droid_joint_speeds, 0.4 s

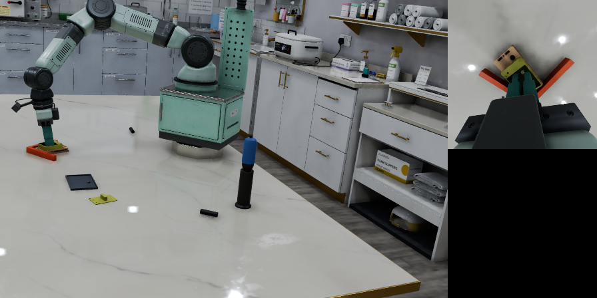R joints 70 69 34 84 -44 50 -148, 343 -413 38, -10 12 -99, 78 63 0, 10. Camera 1778 732 598, -90 -32 -29, -36 93 10

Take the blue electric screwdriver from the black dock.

[0.02, -0.09, 0.03, 0.04, 0.03, 0.05, -0.01, 0.53]
